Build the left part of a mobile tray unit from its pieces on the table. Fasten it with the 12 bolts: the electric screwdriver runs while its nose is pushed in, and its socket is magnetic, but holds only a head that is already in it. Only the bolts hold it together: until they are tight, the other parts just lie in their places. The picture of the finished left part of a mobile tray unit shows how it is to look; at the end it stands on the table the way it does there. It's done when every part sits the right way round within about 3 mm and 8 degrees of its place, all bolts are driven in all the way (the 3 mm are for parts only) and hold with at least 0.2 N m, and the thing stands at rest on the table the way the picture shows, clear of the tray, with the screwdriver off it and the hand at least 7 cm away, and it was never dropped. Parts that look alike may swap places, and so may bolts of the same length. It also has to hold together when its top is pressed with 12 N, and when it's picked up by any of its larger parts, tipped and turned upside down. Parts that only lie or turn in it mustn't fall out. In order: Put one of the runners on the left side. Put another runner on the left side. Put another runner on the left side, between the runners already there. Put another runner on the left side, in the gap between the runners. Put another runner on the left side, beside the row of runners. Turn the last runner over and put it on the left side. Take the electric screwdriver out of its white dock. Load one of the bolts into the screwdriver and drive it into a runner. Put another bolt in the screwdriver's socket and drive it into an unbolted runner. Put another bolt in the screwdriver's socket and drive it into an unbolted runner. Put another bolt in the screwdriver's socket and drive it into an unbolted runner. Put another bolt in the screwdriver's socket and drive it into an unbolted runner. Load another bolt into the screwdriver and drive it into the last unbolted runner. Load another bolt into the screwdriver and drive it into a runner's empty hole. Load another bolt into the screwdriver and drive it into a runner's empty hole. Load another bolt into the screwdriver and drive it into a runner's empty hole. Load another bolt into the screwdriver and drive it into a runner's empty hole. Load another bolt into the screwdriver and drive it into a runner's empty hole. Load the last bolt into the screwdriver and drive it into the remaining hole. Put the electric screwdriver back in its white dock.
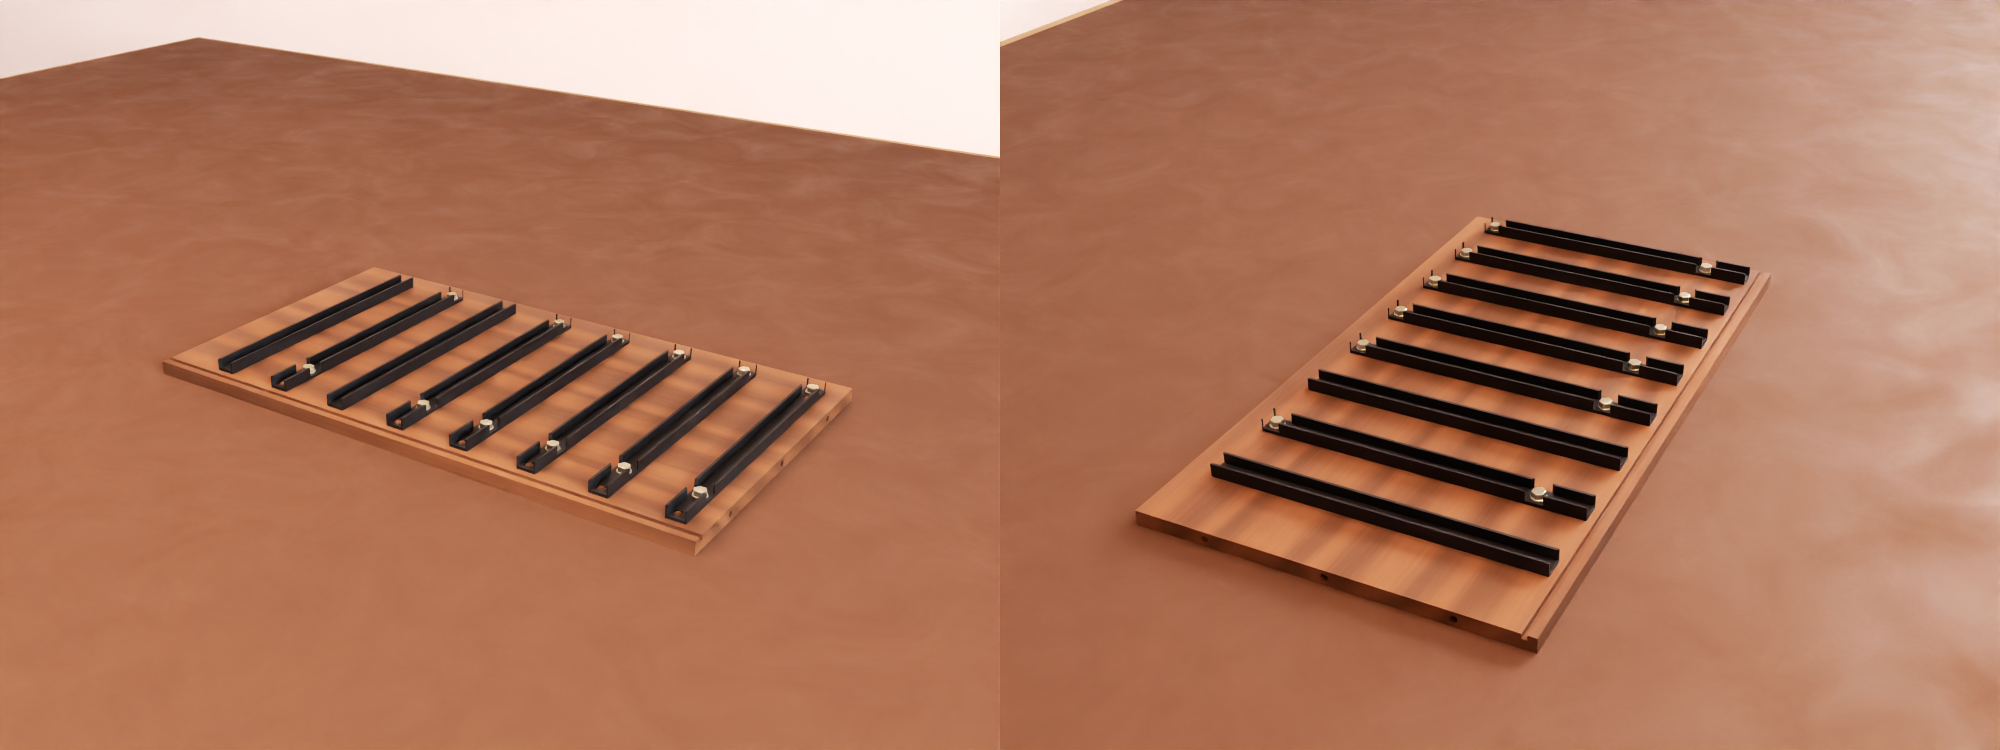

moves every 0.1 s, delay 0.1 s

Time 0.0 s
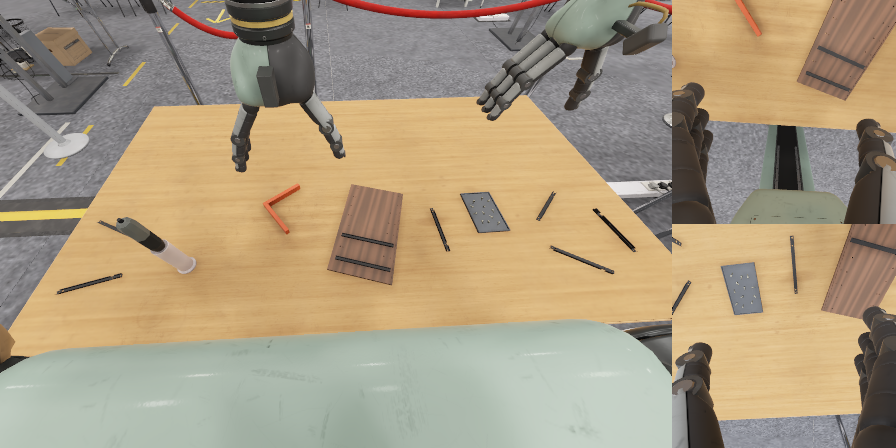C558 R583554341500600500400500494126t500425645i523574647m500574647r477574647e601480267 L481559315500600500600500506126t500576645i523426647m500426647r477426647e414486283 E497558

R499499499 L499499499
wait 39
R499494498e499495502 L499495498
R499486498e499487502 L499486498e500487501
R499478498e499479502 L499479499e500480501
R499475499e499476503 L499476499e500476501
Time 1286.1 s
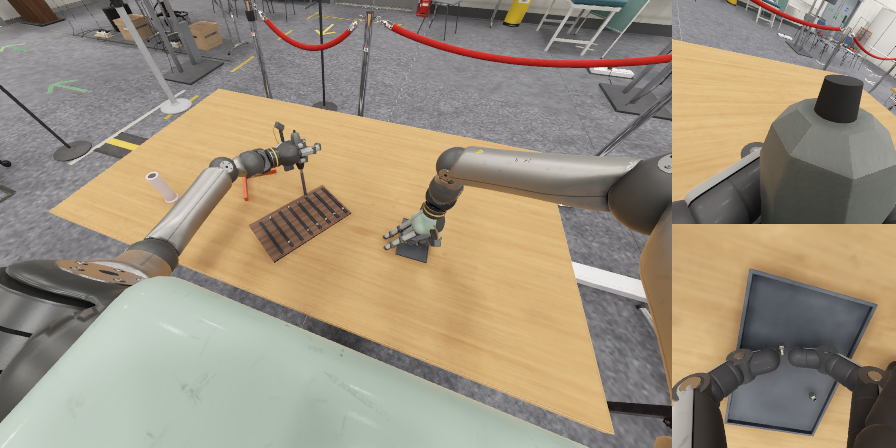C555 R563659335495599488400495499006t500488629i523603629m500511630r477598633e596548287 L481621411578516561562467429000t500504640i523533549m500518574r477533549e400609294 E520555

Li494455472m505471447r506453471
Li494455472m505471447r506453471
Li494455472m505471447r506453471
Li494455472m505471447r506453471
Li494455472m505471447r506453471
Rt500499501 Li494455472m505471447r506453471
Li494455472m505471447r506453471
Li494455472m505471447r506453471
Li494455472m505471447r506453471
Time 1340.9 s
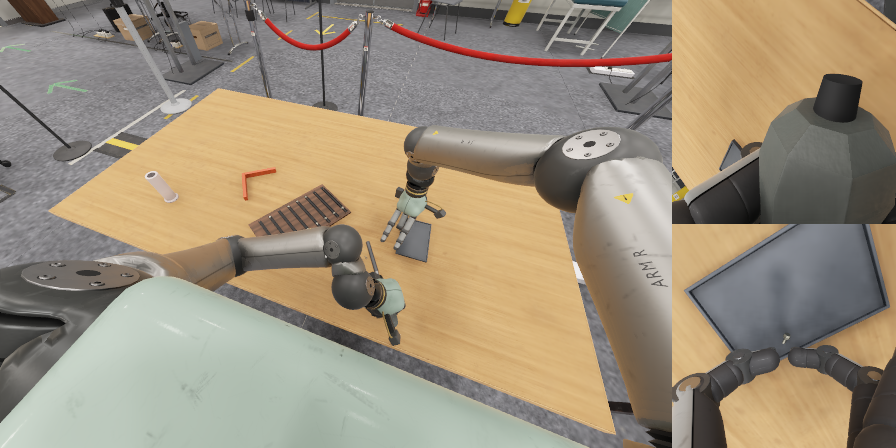C555 R557653349506599488433495426006t500487629i523601631m500511630r477603629e574546295 L539648286556582510419557487000t500504640i523533549m500518574r477533549e438618303 E520555

R500499499 Li494455472m506471447r506452471e495502492
Li494455472m506471447r506452471e495502492
Li494455472m506471447r506452471e495502492
Li494455472m506471447r506452471e495502492
Li494455472m506471447r506452471e495502492
Li494455472m506471447r506452471e495502492
Li494455472m506471447r506452471e495502492
Li494455472m506471447r506452471e495502492
Li494455472m506471447r506452471e495502492
Li494455472m506471447r506452471e495502492
Li494455472m506471447r506452471e495502492
Li494455472m506471447r506452471e495502492
Li494455472m506471447r506452471e495502492
Li494455472m506471447r506452471e495502492
Li494455472m506471447r506452471e495502492
Li494455472m506471447r506452471e495502492
Li494455472m506471447r506452471e495502492
Li494455472m506471447r506452471e495502492
Li494455472m506471447r506452471e495502492
Li494455472m506471447r506452471e495502492
Li494455472m506471447r506452471e495502492
Li494455472m506471447r506452471e495502492
Li494455472m506471447r506452471e495502492
Li494455472m506471447r506452471e495502492
Li494455472m506471447r506452471e495502492
Li494455472m506471447r506452471e495502492
Li494455472m506471447r506452471e495502492
Li494455472m506471447r506452471e495502492
Li494455472m506471447r506452471e495502492
Li494455472m506471447r506452471e495502492
Li494455472m506471447r506452471e495502492
Li494455472m506471447r506452471e495502492
Li494455472m506471447r506452471e495502492
Li494455472m506471447r506452471e495502492
R500500498500499500500 Li494455472m506471447r506452471e495502492
R500501497 Li494455472m506471447r506452471e495502492
R500502497500498500500 Li494455472m506471447r506452471e495502492
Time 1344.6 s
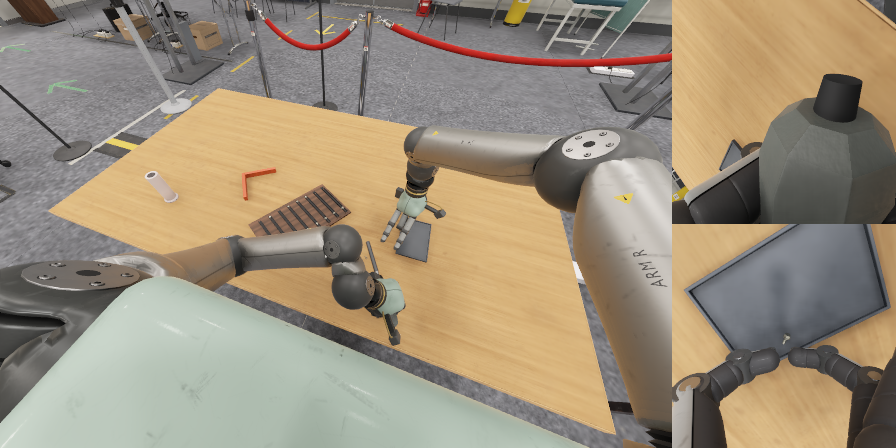C555 R557653349506599488433495426006t500487629i523601631m500511630r477603629e574546295 L539648286556582510419557487000t500504640i523533549m500518574r477533549e438618303 E520555

R500503498 Li494455472m506471447r506452471e495502492
R499504498500499500500 Li494455472m506471447r506452471e495502492
R499505498500499500500 Li494455472m506471447r506452471e495502492
R500505498 Li494455472m506471447r506452471e495502492
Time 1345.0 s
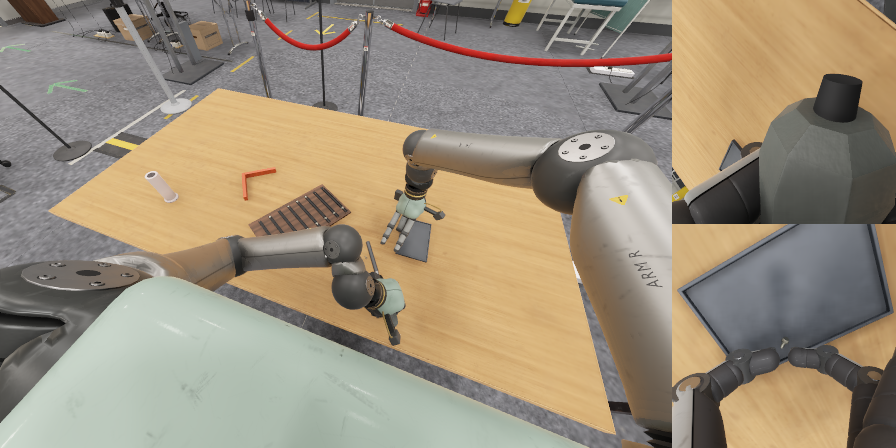C555 R556655349506599488435495424006t500487629i523601631m500511630r477603629e574547295 L539648286556582510419557487000t500504640i523533549m500518574r477533549e438618303 E520555

R501504498501499500500 Li494455472m506471447r506452471e495502492
R501504498 Li494455472m506471447r506452471e495502492
R501504498 Li494455472m506471447r506452471e495502492
R500503499 Li494455472m506471447r506452471e495502492
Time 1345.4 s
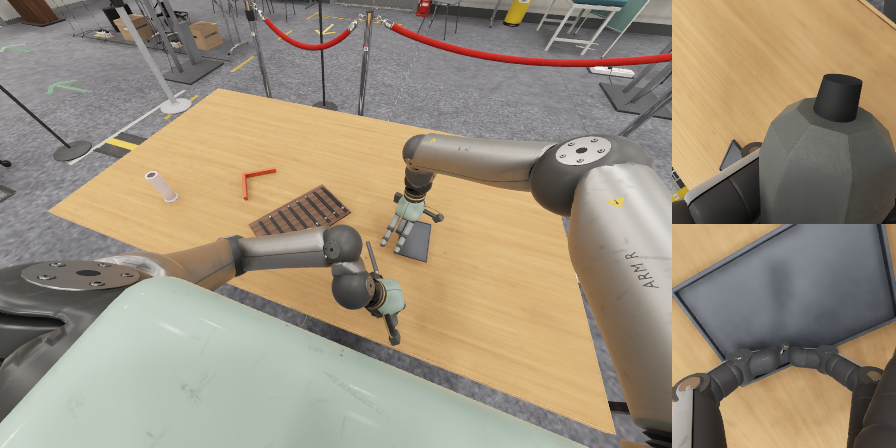C555 R556657349506599489436495423006t500487629i523601631m500511630r477603629e574548295 L539648286556582510419557487000t500504640i523533549m500518574r477533549e438618303 E520555

R500502499 Li494455472m506471447r506452471e495502492
R500499498 Li494455472m506471447r506452471
L500499499i494455472m506471447r506452471
Li494455472m506471447r506452471
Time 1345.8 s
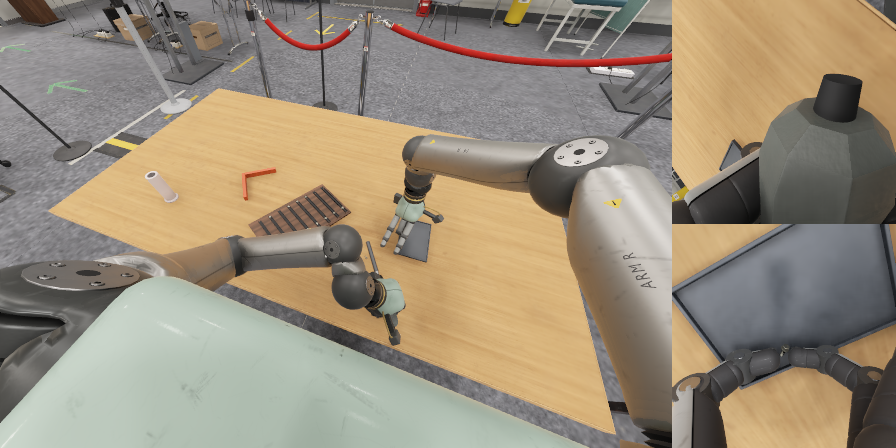C555 R557658349506599489436495423006t500487628i523601631m500511630r477603629e574549295 L539648286557582510419557487000t500504640i523533549m500518574r477533549e438618303 E520555

R500499499 Li494455472m506471447r506452471
Li494455472m506471447r506452471
Li494455472m506471447r506452471
Li494455472m506471447r506452471
Li494455472m506471447r506452471
Li494455472m506471447r506452471
Li494455472m506471447r506452471
Rt500500501 Li494455472m506471447r506452471
Li494455472m506471447r506452471
Li494455472m506471447r506452471
Li494455472m506471447r506452471
Li494455472m506471447r506452471
Li494455472m506471447r506452471
Li494455472m506471447r506452471
Li494455472m506471447r506452471
Li494455472m506471447r506452471
Li494455472m506471447r506452471
Li494455472m506471447r506452471
Li494455472m506471447r506452471
Li494455472m506471447r506452471
Li494455472m506471447r506452471
Li494455472m506471447r506452471
Li494455472m506471447r506452471
Li494455472m506471447r506452471
Li494455472m506471447r506452471
Li494455472m506471447r506452471
Rt500499500 Li494455472m506471447r506452471
Li494455472m506471447r506452471
Li494455472m506471447r506452471
Li494455472m506471447r506452471
Li494455472m506471447r506452471
Li494455472m506471447r506452471
Li494455472m506471447r506452471
Rt500500501 Li494455472m506471447r506452471
Li494455472m506471447r506452471
Li494455472m506471447r506452471
Li494455472m506471447r506452471
Li494455472m506471447r506452471
Li494455472m506471447r506452471
Li494455472m506471447r506452471
Li494455472m506471447r506452471
Li494455472m506471447r506452471
Li494455472m506471447r506452471
Li494455472m506471447r506452471
Li494455472m506471447r506452471
Li494455472m506471447r506452471
Li494455472m506471447r506452471
Li494455472m506471447r506452471
Li494455472m506471447r506452471
Rt500499500 Li494455472m506471447r506452471
Li494455472m506471447r506452471
Li494455472m506471447r506452471
Li494455472m506471447r506452471
Rt500501500i500502498m500499500 Li494455472m506471447r506452471
R500500499t500505500m500496500 Li494455472m506471447r506452471
R500501499 Li494455472m506471447r506452471
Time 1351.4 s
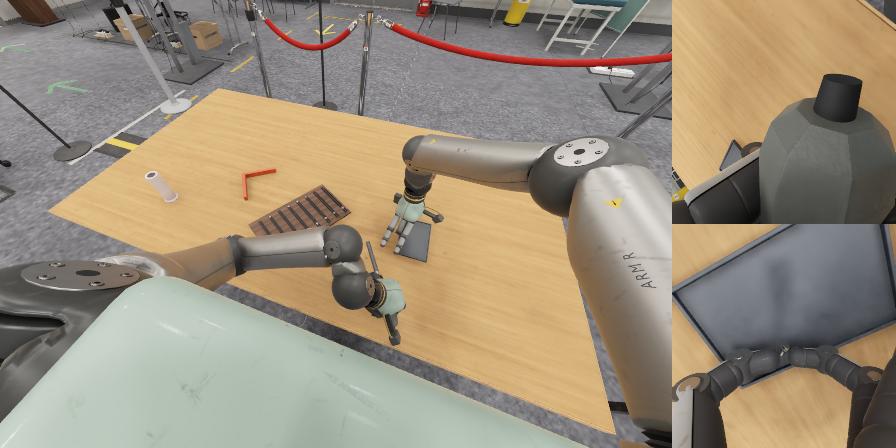C555 R557658349506599489436495423006t500487629i523601631m500511630r477603629e574549295 L539647286556582510419557487000t500504640i523533549m500518574r477533549e438618304 E520555

Ri500502498m500495500 Li494455472m506471447r506452471
Rt500503500m500496500 Li494455472m506471447r506452471
Rt500499501m500499500 Li494455472m506471447r506452471
Rt500501499i500501499m500496498r500497503 Li494455472m506471447r506452471
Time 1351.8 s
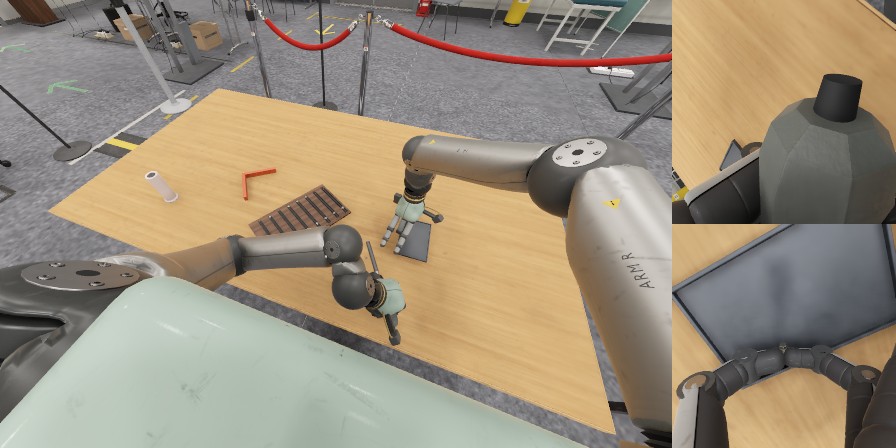C555 R557658349506599489436495423000t500492628i523600631m500507631r477603629e574549295 L539647286557582510419557487000t500504640i523533549m500518574r477533549e438618304 E520555

Ri500497502m500496497r500494505 Li494455472m506471447r506452471
Rt500502499i500495504m500495497r500494505e499507500 Li494455472m506471447r506452471
R500498498i500495504r500494505 Li494455472m506471447r506452471
R500495498r500494505 Li494455472m506471447r506452471
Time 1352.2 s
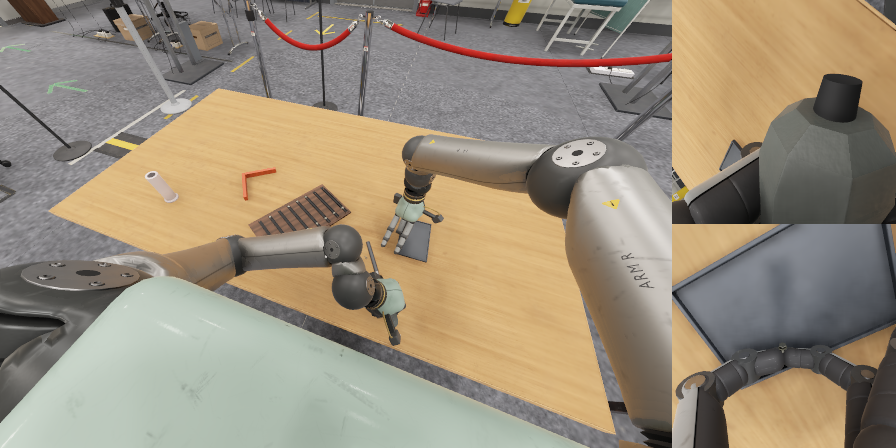C555 R557658349506599489436495423000t500491628i523596635m500506630r477598633e574550295 L539648286556582510419557487000t500504640i523533549m500518574r477533549e438618303 E520555

R498489501i500497502m500496498r500494505 Li494455472m506471447r506452471
R495484504500502500500 Li494455472m506471447r506452471
R487481509500504500500r500498501 Li494455472m506471447r506452471
R479481513500506500500i500501499 Li494455472m506471447r506452471
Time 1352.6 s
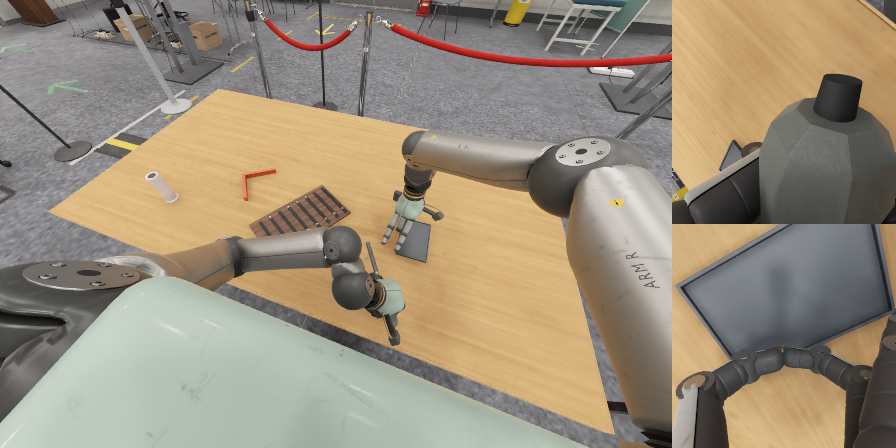C555 R556655350506599488435495424000t500491628i523590639m500506630r477592638e574548295 L539648286556582510419557487000t500504640i523533549m500518574r477533549e437618303 E520555

R471480516500509500500 Li494455472m506471447r506452471
R465480517500513500500r500497502 Li494455472m506471447r506452471
R460479510500516499500r500495503e451504501 Li494455472m506471447r506452471
R457477501500518499500t500503498e461493499 Li494455472m506471447r506452471
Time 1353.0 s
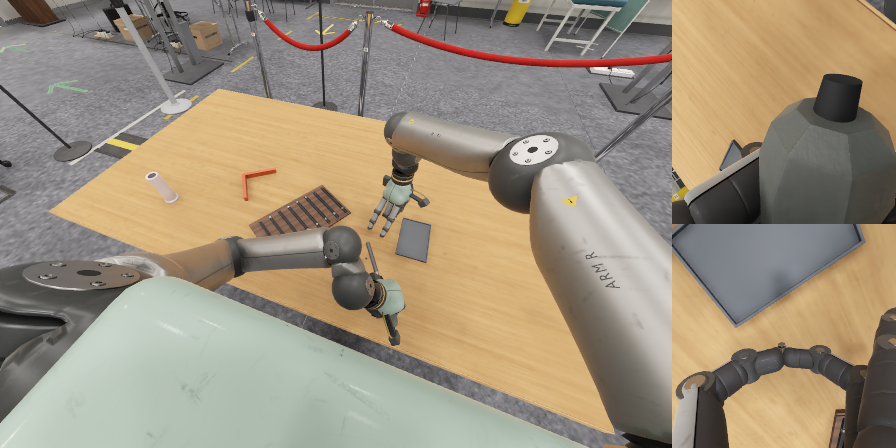C555 R544647357504599487425495434000t500491628i523587641m500506630r477591639e558549297 L539648286556582510419557487000t500504640i523533549m500518574r477533549e437618303 E520555

R460478490499520498500e479484498 Li494455472m506471447r506452471e500502499
R464480480499521498500r500497501 Li494455472m506471447r506452471e502503500
R471487470499519497500r500497501e513483499 Li494455472m506471447r506452471e505505504
R479488464499517497500r500497501e524480498 Li494455472m506471447r506452471e506504505
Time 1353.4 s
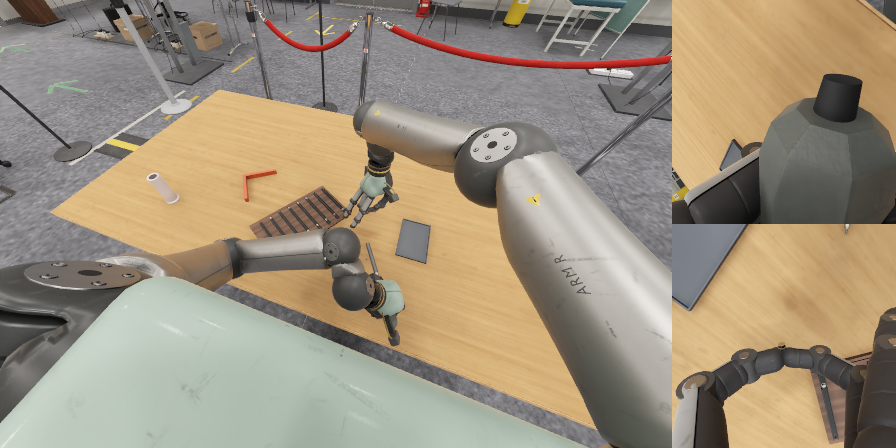C555 R526639354503599485409497458000t500491628i523587641m500506630r477585642e549545297 L540649286556582511419557487000t500504640i523533549m500518574r477533549e437619302 E520555

R486490459499514498500r500498501e528479497 Li494455472m506471447r506452471
R491491457499511499500 Li494455472m506471447r506452471
R496493463499507499500e525489497 Li494455472m506471447r506452471
R499497470e516491497 L500499499i494455472m506471447r506452471e500500501
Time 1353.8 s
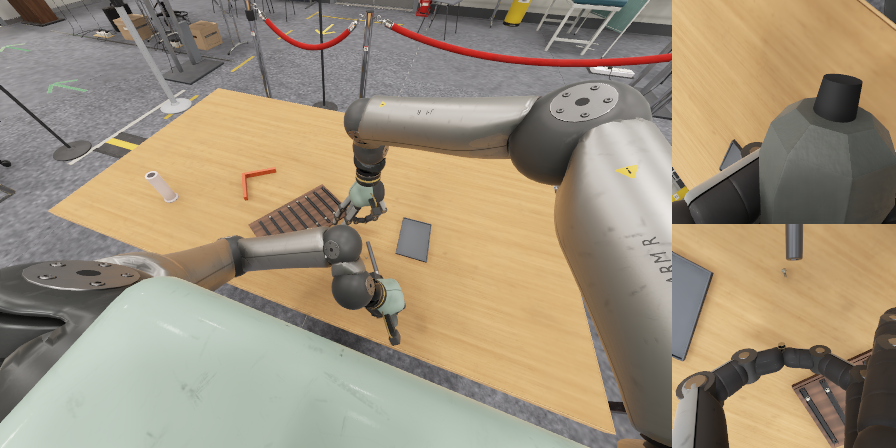C555 R519633337503599484402500479000t500491628i523587641m500506630r477582643e561534295 L539648286557582510419558487000t500504640i523533549m500518574r477533549e438618303 E520555

R501499480499501500500e510491497 Li494455472m506471447r506452471
R502499489 Li494455472m506471447r506452471
R502499494 Li494455472m506471447r506452471
Li494455472m506471447r506452471
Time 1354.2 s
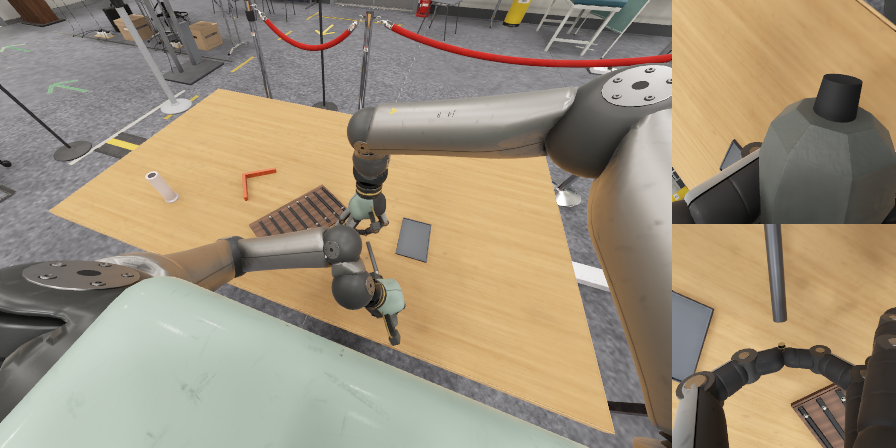C555 R519633329503599484402500482000t500491628i523587641m500506630r477582643e567531294 L539648286557582510419557487000t500504640i523533549m500518574r477533549e438618303 E520555

Li494455472m506471447r506452471
Li494455472m506471447r506452471
Li494455472m506471447r506452471
Li494455472m506471447r506452471
Li494455472m506471447r506452471
Rm500497499 Li494455472m506471447r506452471
Li494455472m506471447r506452471
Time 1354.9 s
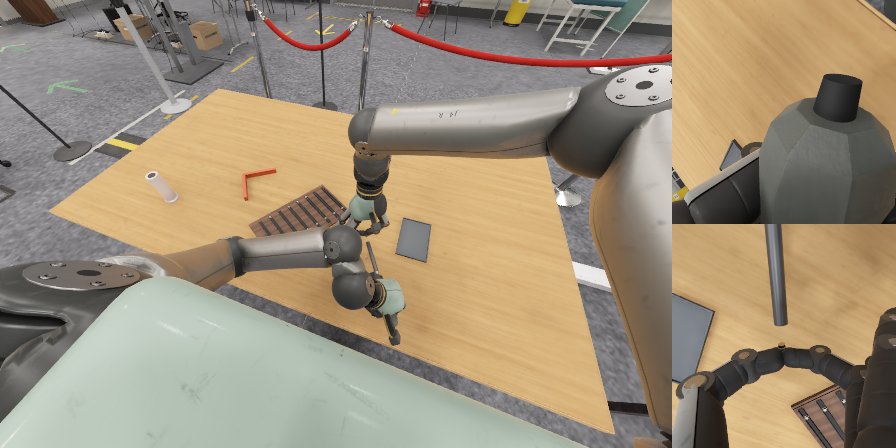C555 R519633328503599483402500482000t500491628i523587641m500506630r477582643e567531294 L539648286557582510419557487000t500504640i523533549m500518574r477533549e438618303 E520555

Li494455472m506471447r506452471
Li494455472m506471447r506452471
Li494455472m506471447r506452471
Li494455472m506471447r506452471
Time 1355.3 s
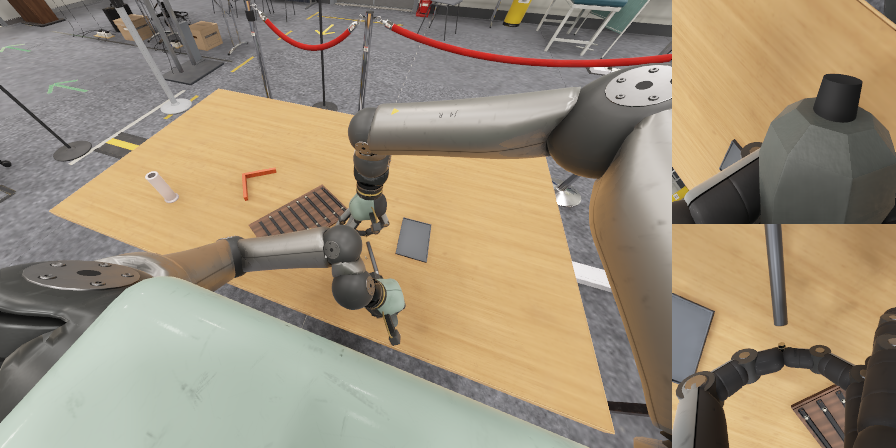C555 R519633328503599483402500482000t500491628i523587641m500506630r477582643e567531294 L539648286557582510419557487000t500504640i523533549m500518574r477533549e438618303 E520555

Li494455472m506471447r506452471
Li494455472m506471447r506452471
Li494455472m506471447r506452471
Li494455472m506471447r506452471
Li494455472m506471447r506452471
Li494455472m506471447r506452471
Li494455472m506471447r506452471
Li494455472m506471447r506452471
Li494455472m506471447r506452471
Li494455472m506471447r506452471
Li494455472m506471447r506452471
Li494455472m506471447r506452471
Li494455472m506471447r506452471
Li494455472m506471447r506452471
Li494455472m506471447r506452471
Li494455472m506471447r506452471
Li494455472m506471447r506452471
Li494455472m506471447r506452471
Li494455472m506471447r506452471
Li494455472m506471447r506452471
Li494455472m506471447r506452471
Li494455472m506471447r506452471
Li494455472m506471447r506452471
Li494455472m506471447r506452471
Li494455472m506471447r506452471
Li494455472m506471447r506452471
Li494455472m506471447r506452471
Li494455472m506471447r506452471
Li494455472m506471447r506452471
Li494455472m506471447r506452471
Li494455472m506471447r506452471
Li494455472m506471447r506452471
Li494455472m506471447r506452471
Li494455472m506471447r506452471
R500499497500501500500 Li494455472m506471447r506452471
R501499494499501500500i500505497m500498499r500501500 Li494455472m506471447r506452471
R502498492498500500500r500502499 Li494455472m506471447r506452471
R502498491498500499500i500505496 Li494455472m506471447r506452471
R501498492498501499500r500502499 Li494455472m506471447r506452471
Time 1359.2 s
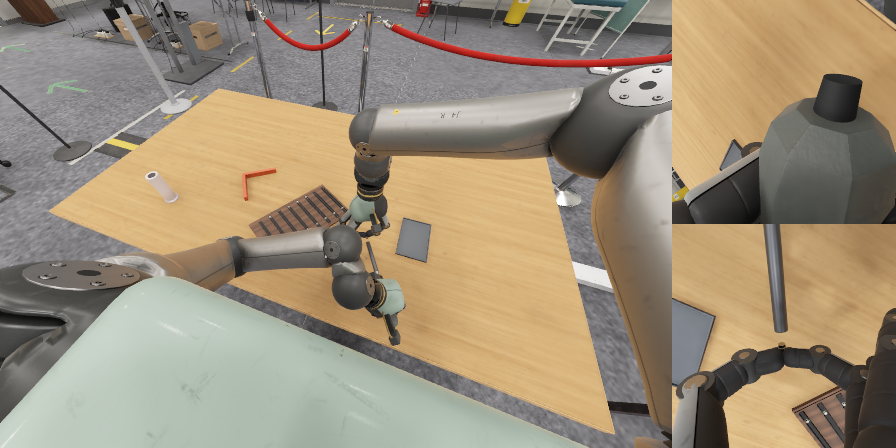C555 R519633326503598481402500482000t500491628i523589640m500506630r477583643e568531294 L539648286557582510419557487000t500504640i523533549m500518574r477533549e438618303 E520555

R500499493 Li494455472m506471447r506452471
R500500495i500504497 Li494455472m506471447r506452471
R501501496 Li494455472m506471447r506452471
R501502496m500498500r500501499 Li494455472m506471447r506452471
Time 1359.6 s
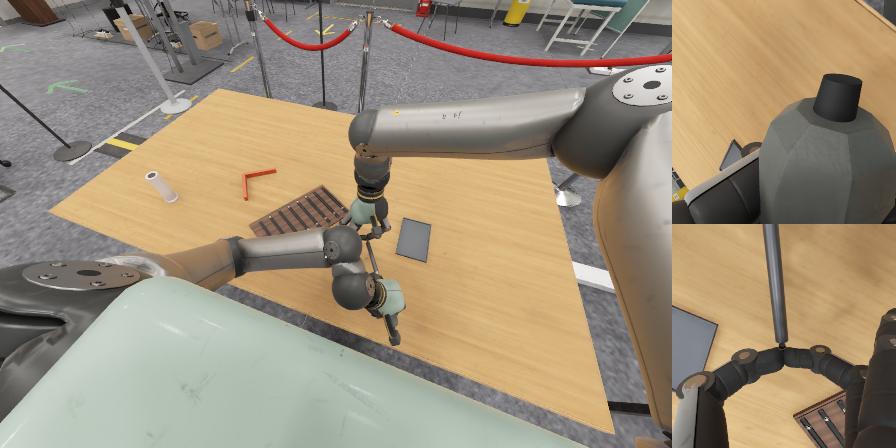C555 R520632324504598480401500483000t500492628i523588641m500506630r477585642e568531294 L539648285557582511419557487000t500504640i523533549m500518574r477533549e438619303 E520555

R501502496501500501500i500505496e502498499 Li494455472m506471447r506452471
R501502497503500501500 L501498500500501498500i494455472m506471447r506452471e487501499
R502501497505500501500 L503496500501501493500i494455472m506471447r506452471e466505487
R501499496507500501500 L505494499501501488500i494455472m506471447r506452471
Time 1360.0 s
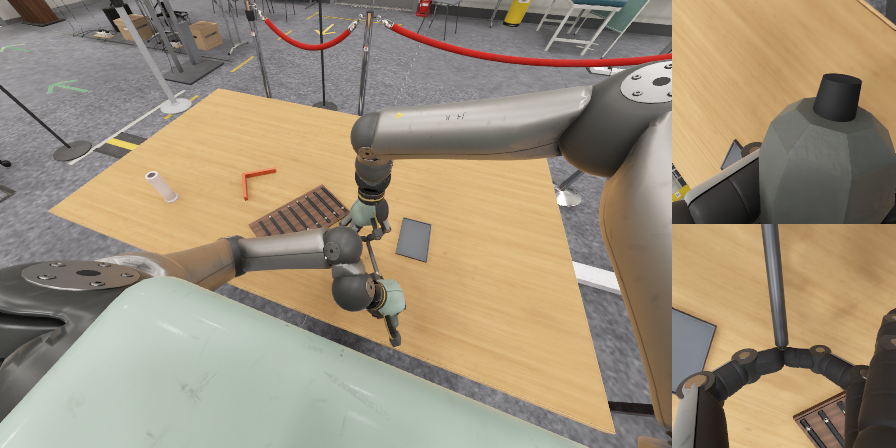C555 R520633324503598482401500483000t500492628i523589640m500506631r477586641e569530294 L540648285558581511420559487000t500504640i523533549m500518574r477533549e437619303 E520555

R500498496509500501500 L505492500502501486500i494455472m506471447r506452471e445515456
R499497497509500502500 L504491502503500485500i494455472m506471447r506452471e449514447
L504491502503500483500i494455472m506471447r506452471
R500499498502500500500 L505490503503501481500i494455472m506471447r506452471
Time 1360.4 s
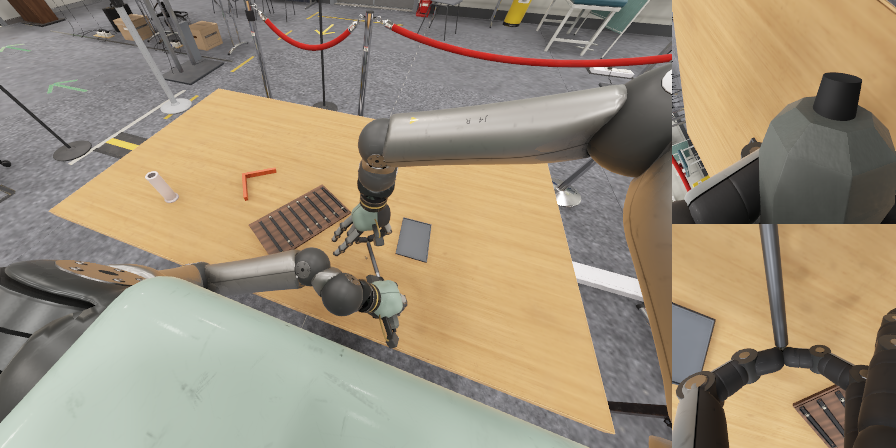C555 R520633323501600493401500483000t500491629i523588640m500506631r477586641e576529292 L542645285571569513432572489000t500504640i523533549m500518574r477533549e418624286 E520555

L504490503504500480500i494455472m506471447r506452471
L504489503504500480500i494455472m506471447r506452471
Rm500498499 L504489501504501479500i494455472m506471447r506452471
R501499497t500504498m500497498 L503488501504500480500i494455472m506471447r506452471
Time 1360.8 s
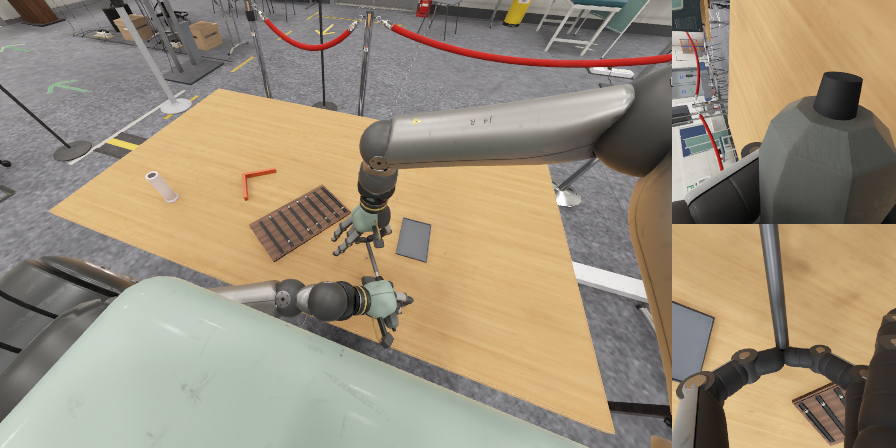C555 R520633323501600495401500483000t500492628i523588640m500506631r477586641e576528292 L545641286587546516454589493000t500504640i523533549m500518574r477533549e405624272 E520555

L502488500504500481500i494455472m506471447r506452471
Rt500503498m500496498 L501487500504501481500i494455472m506471447r506452471
L501488500504501481500i494455472m506471447r506452471
L500488500504501482500i494455472m506471447r506452471
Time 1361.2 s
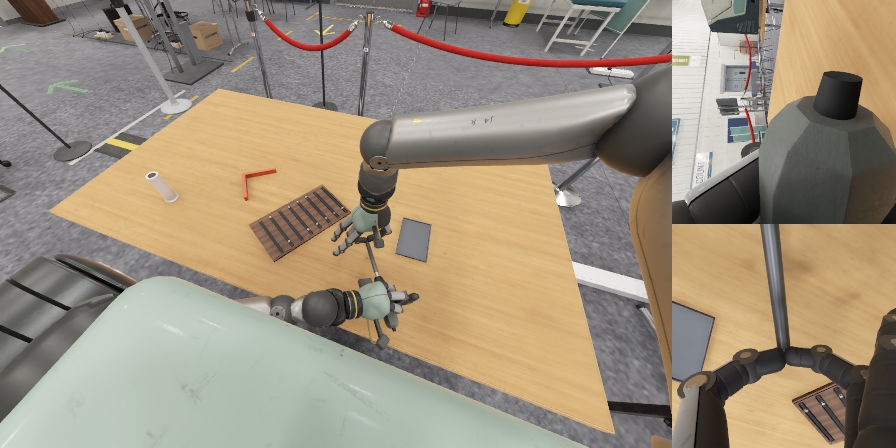C555 R520633323501600495401500483000t500492628i523588640m500507632r477586641e576528292 L546635287597518518482598498000t500504640i523533549m500518574r477533549e400623265 E520555

R501500499t500501500m500495497 L500492499503501488500i494455472m506471447r506452471
R501500500 L500496500i494455472m506471447r506452471
R500500503 Li494455472m506471447r506452471
R499499506 Li494455472m506471447r506452471
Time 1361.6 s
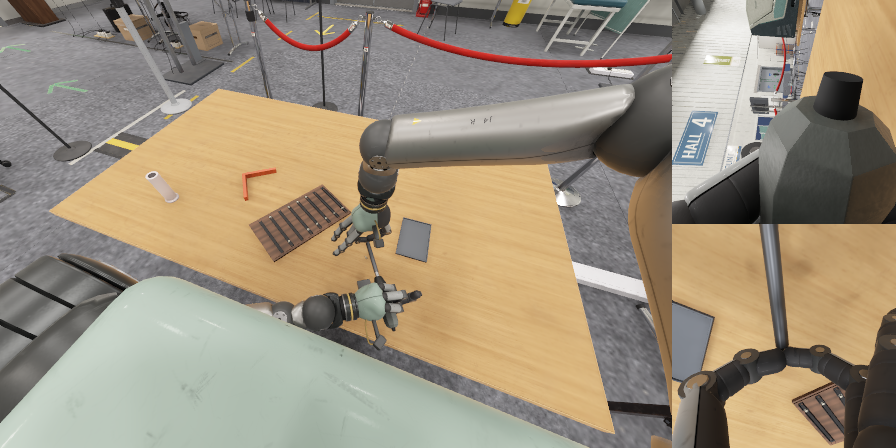C555 R520633324501600495401500483000t500493628i523588640m500506631r477586641e576528292 L546632287598500518500600502000t500504640i523533549m500518574r477533549e400623263 E520555

R499499509 L500498498500500501500i494455472m506471447r506452471
R499499510 Li494455472m506471447r506452471
R499499506 Li494455472m506471447r506452471
Li494455472m506471447r506452471
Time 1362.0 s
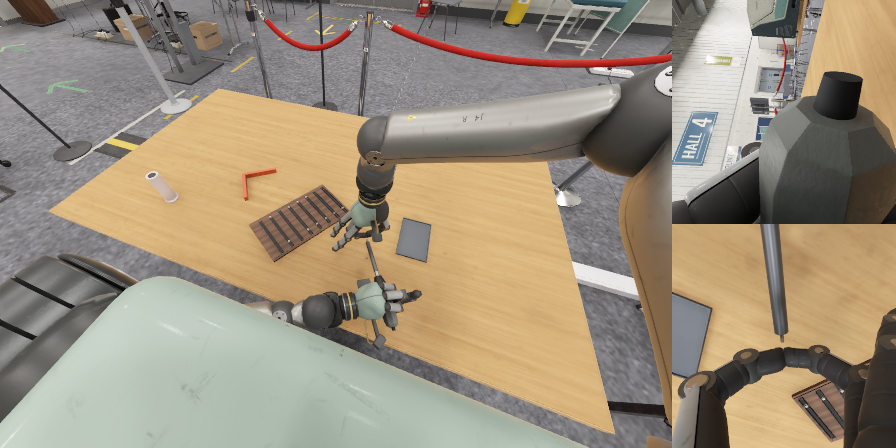C555 R519633327501600495401500483000t500493628i523588640m500505631r477586641e573529293 L546631287598500518500600502000t500504640i523533549m500518574r477533549e400623263 E520555

R500499499 Li494455472m506471447r506452471
Li494455472m506471447r506452471
Li494455472m506471447r506452471
Li494455472m506471447r506452471
Li494455472m506471447r506452471
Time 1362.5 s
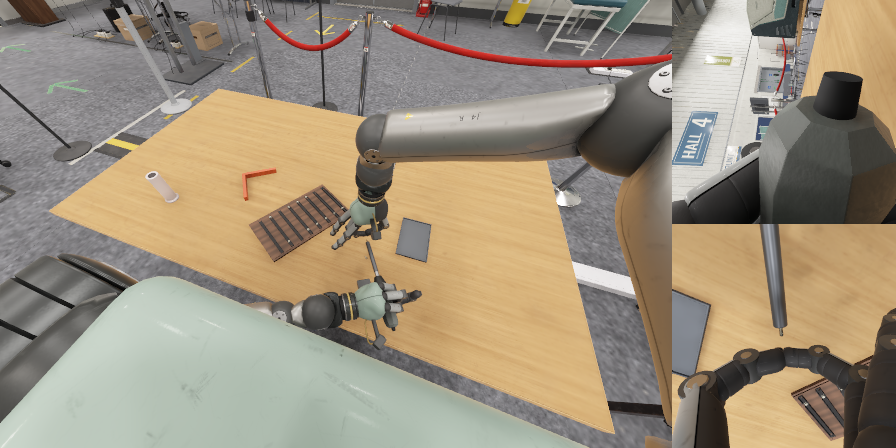C555 R519633328501600495401500483000t500493628i523588640m500505631r477586641e573529293 L546631287598500518500600502000t500504640i523533549m500518574r477533549e400623263 E520555

Li494455472m506471447r506452471
Li494455472m506471447r506452471
Li494455472m506471447r506452471
Li494455472m506471447r506452471
Li494455472m506471447r506452471
Li494455472m506471447r506452471
Li494455472m506471447r506452471
Li494455472m506471447r506452471
Li494455472m506471447r506452471
Li494455472m506471447r506452471
Li494455472m506471447r506452471
Li494455472m506471447r506452471
Li494455472m506471447r506452471
Li494455472m506471447r506452471
Li494455472m506471447r506452471
Li494455472m506471447r506452471
Li494455472m506471447r506452471
Li494455472m506471447r506452471
Li494455472m506471447r506452471
Li494455472m506471447r506452471
Li494455472m506471447r506452471
Li494455472m506471447r506452471
Li494455472m506471447r506452471
Li494455472m506471447r506452471
Li494455472m506471447r506452471
Li494455472m506471447r506452471
Li494455472m506471447r506452471
Li494455472m506471447r506452471
Li494455472m506471447r506452471
Li494455472m506471447r506452471
Li494455472m506471447r506452471
Li494455472m506471447r506452471
Li494455472m506471447r506452471
Li494455472m506471447r506452471
Li494455472m506471447r506452471
Li494455472m506471447r506452471
Li494455472m506471447r506452471
Li494455472m506471447r506452471
Li494455472m506471447r506452471
Li494455472m506471447r506452471
Li494455472m506471447r506452471
Li494455472m506471447r506452471
Li494455472m506471447r506452471
Li494455472m506471447r506452471
Li494455472m506471447r506452471
Li494455472m506471447r506452471
Li494455472m506471447r506452471
Li494455472m506471447r506452471
Li494455472m506471447r506452471
Li494455472m506471447r506452471
Li494455472m506471447r506452471
Li494455472m506471447r506452471
Li494455472m506471447r506452471
Li494455472m506471447r506452471
Li494455472m506471447r506452471
Li494455472m506471447r506452471
Li494455472m506471447r506452471
Li494455472m506471447r506452471
Li494455472m506471447r506452471
Li494455472m506471447r506452471
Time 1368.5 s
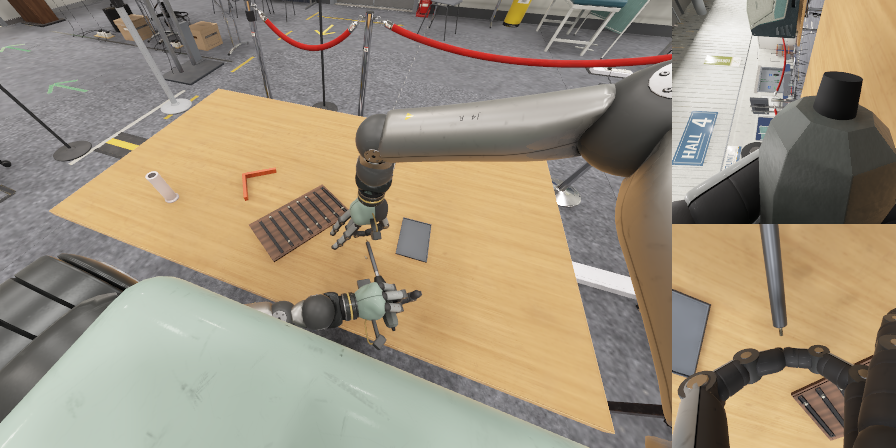C555 R519633328501600495401500483000t500493628i523588640m500505631r477586641e573529293 L546631287598500518500600502000t500504640i523533549m500518574r477533549e400623263 E520555

Li494455472m506471447r506452471
Li494455472m506471447r506452471
Li494455472m506471447r506452471
Li494455472m506471447r506452471
Li494455472m506471447r506452471
Li494455472m506471447r506452471
Li494455472m506471447r506452471
Li494455472m506471447r506452471
Li494455472m506471447r506452471
Li494455472m506471447r506452471
Li494455472m506471447r506452471
Li494455472m506471447r506452471
Li494455472m506471447r506452471
Li494455472m506471447r506452471
Li494455472m506471447r506452471
Li494455472m506471447r506452471
Li494455472m506471447r506452471
Li494455472m506471447r506452471
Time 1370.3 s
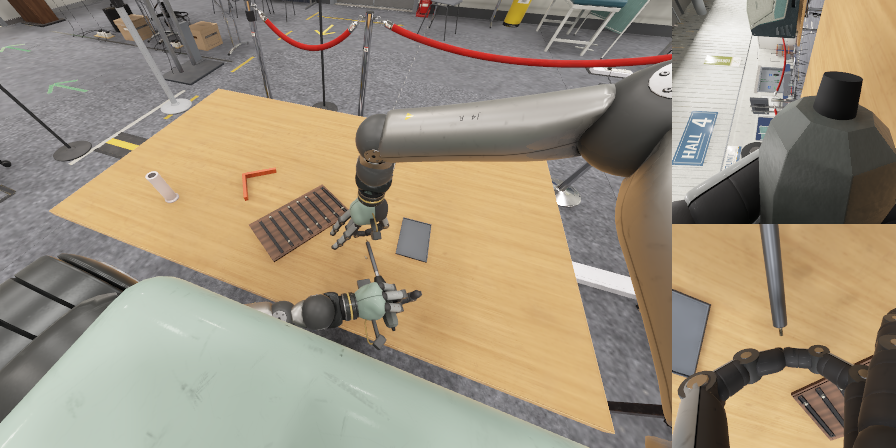C555 R519633328501600495401500483000t500493628i523588640m500505631r477586641e573529293 L546631287598500518500600502000t500504640i523533549m500518574r477533549e400623263 E520555

Li494455472m506471447r506452471
Li494455472m506471447r506452471
Li494455472m506471447r506452471
Li494455472m506471447r506452471
Li494455472m506471447r506452471
Li494455472m506471447r506452471
Li494455472m506471447r506452471
Li494455472m506471447r506452471
Li494455472m506471447r506452471
Li494455472m506471447r506452471
Li494455472m506471447r506452471
Li494455472m506471447r506452471
Li494455472m506471447r506452471
Li494455472m506471447r506452471
Li494455472m506471447r506452471
Li494455472m506471447r506452471
Li494455472m506471447r506452471
Li494455472m506471447r506452471
Li494455472m506471447r506452471
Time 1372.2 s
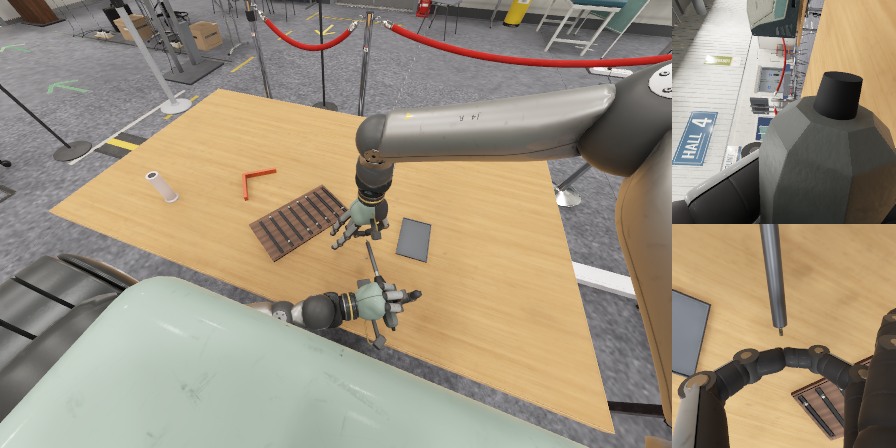C555 R519633328501600495401500483000t500493628i523588640m500505631r477586641e573529293 L546631287598500518500600502000t500504640i523533549m500518574r477533549e400623263 E520555

Li494455472m506471447r506452471
Li494455472m506471447r506452471
Li494455472m506471447r506452471
Li494455472m506471447r506452471
Li494455472m506471447r506452471
Li494455472m506471447r506452471
Li494455472m506471447r506452471
Li494455472m506471447r506452471
Li494455472m506471447r506452471
Li494455472m506471447r506452471
Li494455472m506471447r506452471
Li494455472m506471447r506452471
Li494455472m506471447r506452471
Li494455472m506471447r506452471
Li494455472m506471447r506452471
Li494455472m506471447r506452471
Li494455472m506471447r506452471
